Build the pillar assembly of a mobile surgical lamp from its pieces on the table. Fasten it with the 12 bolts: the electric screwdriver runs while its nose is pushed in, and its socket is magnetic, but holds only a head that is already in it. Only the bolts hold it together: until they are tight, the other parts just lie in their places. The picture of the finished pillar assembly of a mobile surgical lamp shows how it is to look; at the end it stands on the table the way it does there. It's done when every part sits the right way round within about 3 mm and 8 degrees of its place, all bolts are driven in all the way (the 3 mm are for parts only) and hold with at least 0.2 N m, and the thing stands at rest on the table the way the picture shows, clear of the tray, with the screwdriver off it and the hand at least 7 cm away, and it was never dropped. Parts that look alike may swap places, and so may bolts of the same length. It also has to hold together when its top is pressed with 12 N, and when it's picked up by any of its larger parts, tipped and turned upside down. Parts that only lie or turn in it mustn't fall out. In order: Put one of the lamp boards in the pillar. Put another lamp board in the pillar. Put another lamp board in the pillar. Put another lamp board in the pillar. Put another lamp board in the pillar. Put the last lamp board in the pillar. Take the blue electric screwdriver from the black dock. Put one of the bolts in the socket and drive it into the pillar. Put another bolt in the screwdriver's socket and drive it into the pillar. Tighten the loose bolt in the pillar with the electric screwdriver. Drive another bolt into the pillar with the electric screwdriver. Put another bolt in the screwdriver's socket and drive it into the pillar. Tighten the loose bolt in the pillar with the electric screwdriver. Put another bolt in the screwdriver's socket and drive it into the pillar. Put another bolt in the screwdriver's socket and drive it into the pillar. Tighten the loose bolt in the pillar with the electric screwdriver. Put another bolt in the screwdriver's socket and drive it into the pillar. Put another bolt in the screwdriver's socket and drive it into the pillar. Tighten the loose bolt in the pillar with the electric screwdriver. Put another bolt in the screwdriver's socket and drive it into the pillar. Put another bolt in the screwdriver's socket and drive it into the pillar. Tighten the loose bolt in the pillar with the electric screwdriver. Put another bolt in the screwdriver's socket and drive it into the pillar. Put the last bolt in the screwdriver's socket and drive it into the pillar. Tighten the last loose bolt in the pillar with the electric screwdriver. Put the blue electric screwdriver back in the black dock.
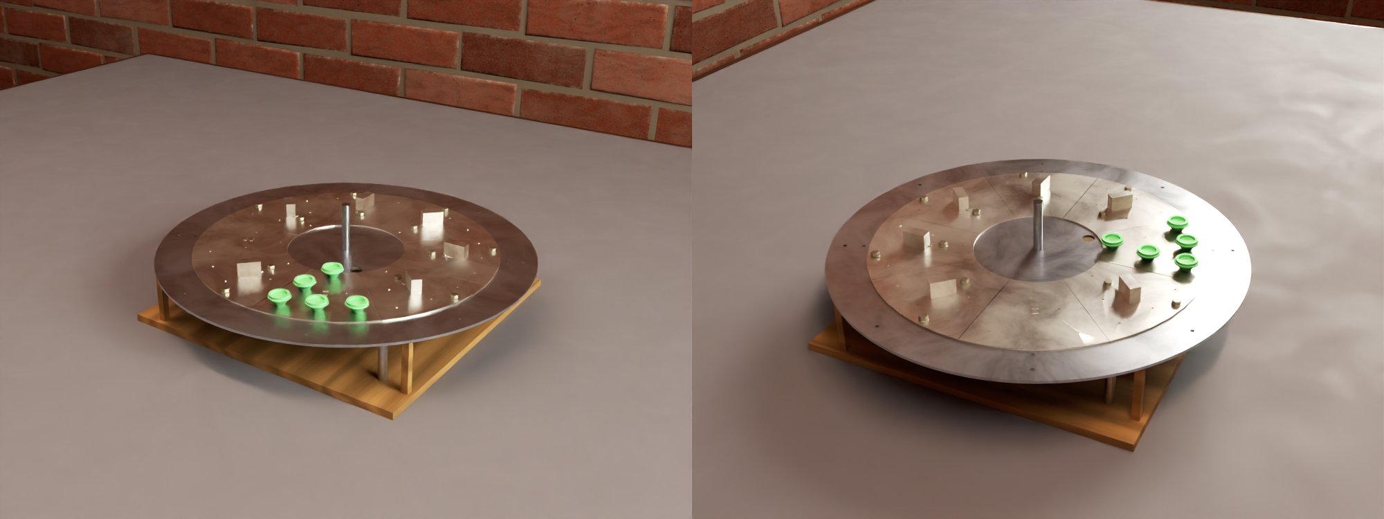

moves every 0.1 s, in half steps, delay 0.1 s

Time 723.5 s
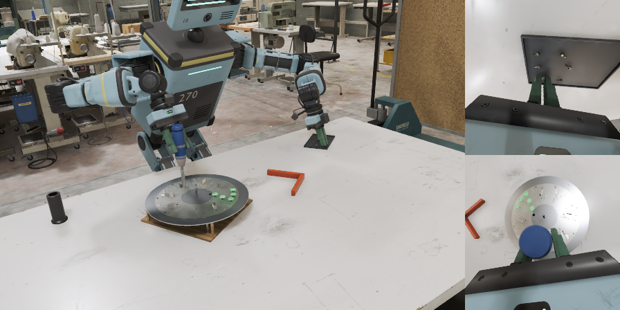C523 R455619534533587463426500433034e362580569 L585662635527594481558500581007e581598721

L500502500
R498498500
R498498498
R500498498
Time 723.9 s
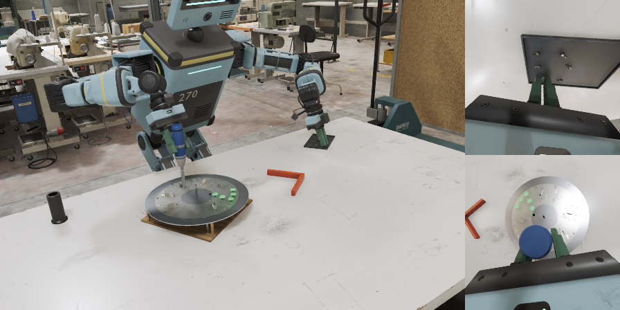C523 R455619534534586463426500433034e361580569 L585662635527594481558500581007e580598721

hold
R502498500
R500498500
R498500500498500500500
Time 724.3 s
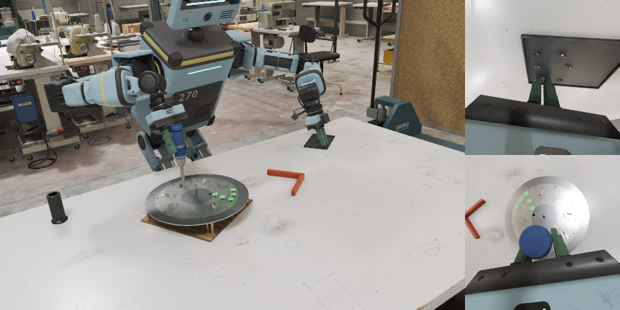C523 R455619534534587463426500433034e361580569 L585662635527594481558500581007e580598721

hold
hold
R500498500
hold
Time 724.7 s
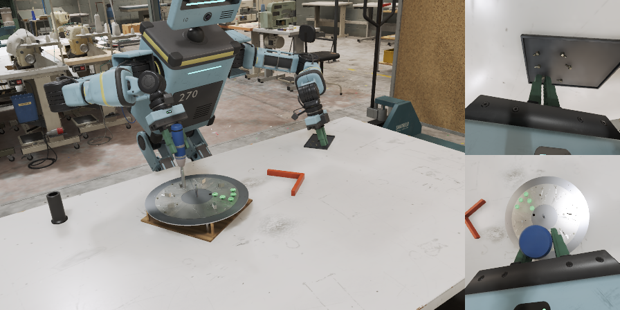C523 R455619534534586463426500433034e361580569 L585662635527594481558500581007e580598721

hold
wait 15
L500500500
R500500502 L500496500
L498490502
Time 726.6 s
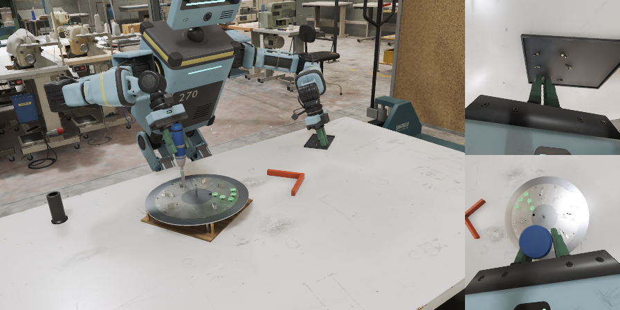C523 R455619534534586463426500433034e361580569 L585662635527594481558500581007e580598721

R500500502 L496488509
R500500502 L491492514
L491500514
R500500502 L496506509
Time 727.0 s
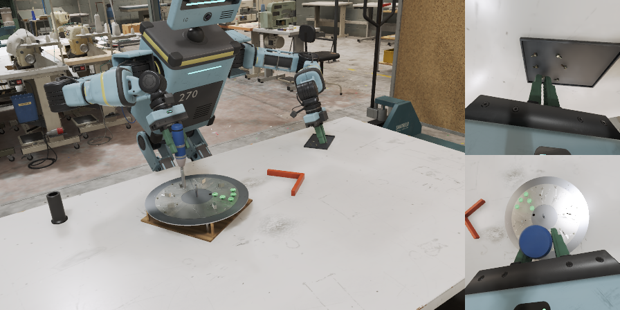C523 R455619534533586462426499433034e361580569 L583660637527594481558500581007e581597723

L499510504
L498508502500500500507
hold
L500502500
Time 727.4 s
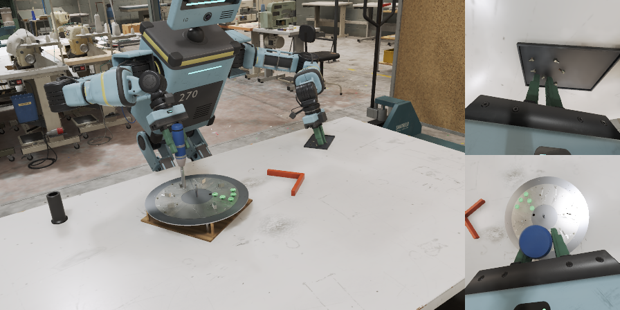C523 R455619534533586462426499433034e361580569 L583662638527594481558500581014e581598724

hold
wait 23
R500502502 L500494500
R502506500 L500484500500500500503
R502508500 L502476498503500505500
